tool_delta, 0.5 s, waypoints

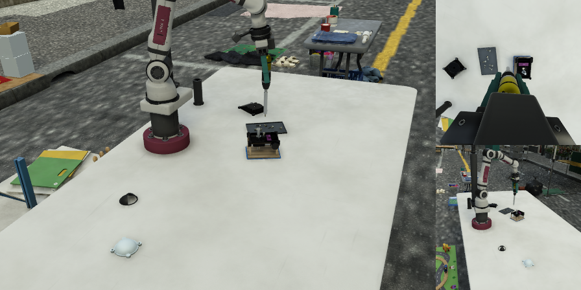R 147 522 1450, 15 99 0, -9 2 -100, 31. Camera 1535, -2 47 88, 100 4 0

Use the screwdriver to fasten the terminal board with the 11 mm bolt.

R517557513495501519469
